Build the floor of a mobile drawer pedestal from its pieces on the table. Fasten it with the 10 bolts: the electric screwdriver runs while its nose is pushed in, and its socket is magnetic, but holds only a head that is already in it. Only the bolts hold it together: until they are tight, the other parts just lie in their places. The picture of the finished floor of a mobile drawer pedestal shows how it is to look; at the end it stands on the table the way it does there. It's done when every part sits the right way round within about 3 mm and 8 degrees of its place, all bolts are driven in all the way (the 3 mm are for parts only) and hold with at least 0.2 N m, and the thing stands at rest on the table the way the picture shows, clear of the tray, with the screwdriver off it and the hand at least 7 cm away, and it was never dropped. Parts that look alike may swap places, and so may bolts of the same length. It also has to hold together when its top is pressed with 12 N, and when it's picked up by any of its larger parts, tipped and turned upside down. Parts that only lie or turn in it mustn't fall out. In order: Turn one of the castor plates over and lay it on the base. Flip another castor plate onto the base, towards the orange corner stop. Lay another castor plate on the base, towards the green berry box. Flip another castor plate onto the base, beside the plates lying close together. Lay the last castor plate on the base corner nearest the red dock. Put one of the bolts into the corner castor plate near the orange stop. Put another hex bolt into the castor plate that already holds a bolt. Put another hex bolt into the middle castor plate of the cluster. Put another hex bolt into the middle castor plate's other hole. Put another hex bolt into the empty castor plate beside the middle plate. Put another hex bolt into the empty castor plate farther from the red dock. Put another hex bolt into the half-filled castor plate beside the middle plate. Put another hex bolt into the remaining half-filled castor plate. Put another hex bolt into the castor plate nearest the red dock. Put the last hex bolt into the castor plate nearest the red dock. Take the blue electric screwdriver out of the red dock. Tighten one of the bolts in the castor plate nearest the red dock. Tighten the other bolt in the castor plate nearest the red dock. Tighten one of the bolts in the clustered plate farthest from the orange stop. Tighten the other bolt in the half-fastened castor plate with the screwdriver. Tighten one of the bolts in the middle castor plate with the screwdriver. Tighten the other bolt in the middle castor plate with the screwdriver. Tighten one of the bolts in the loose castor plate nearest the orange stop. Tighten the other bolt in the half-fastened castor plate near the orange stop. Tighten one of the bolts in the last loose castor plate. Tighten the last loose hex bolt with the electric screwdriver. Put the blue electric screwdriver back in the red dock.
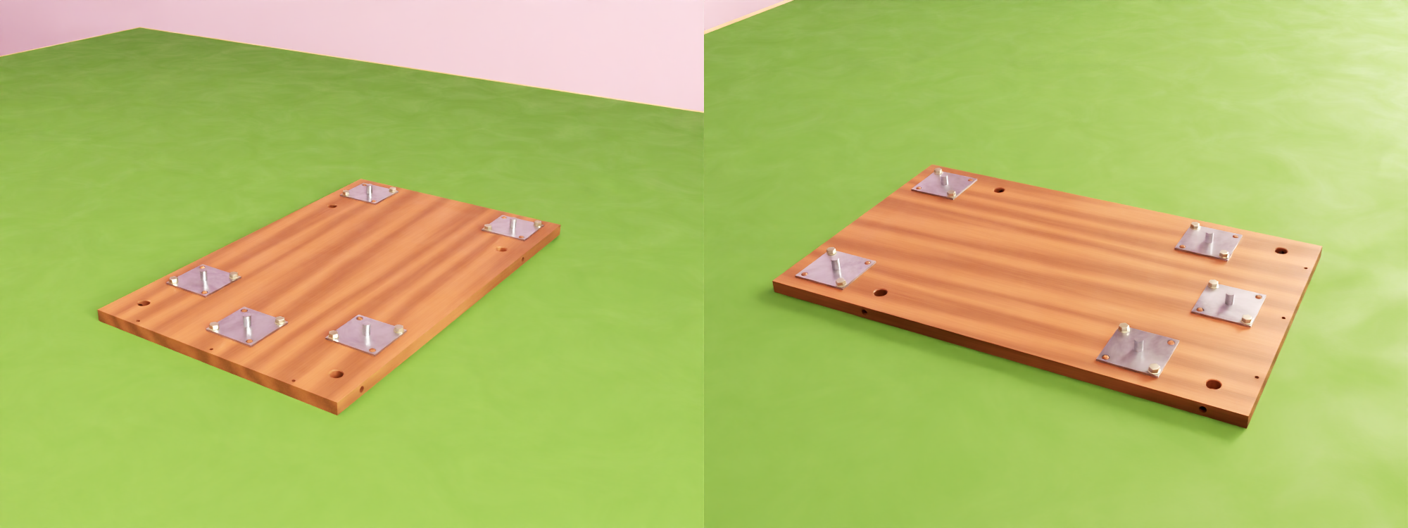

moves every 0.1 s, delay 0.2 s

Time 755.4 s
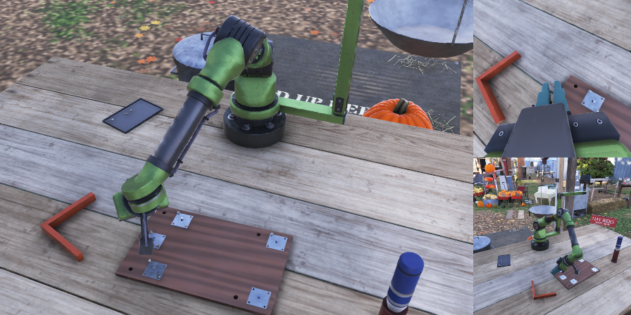C539 R445674424478578559594500535011e500589442

R484500545494522499500
R484500543494522499500
R485501543494521500500
R485501545494521501500
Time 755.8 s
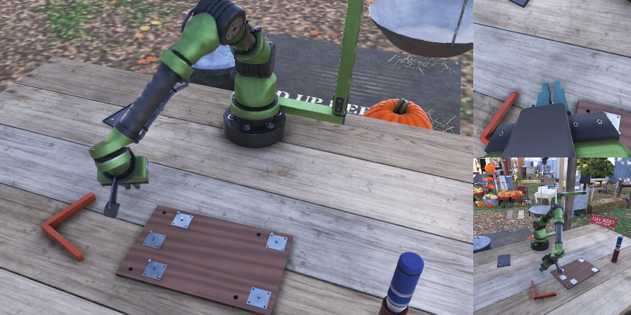C539 R439674444498583555600500503011e492581450

R485500546494521501500
R484499546494521502500
R485500544494521502500
R485500542494521502500
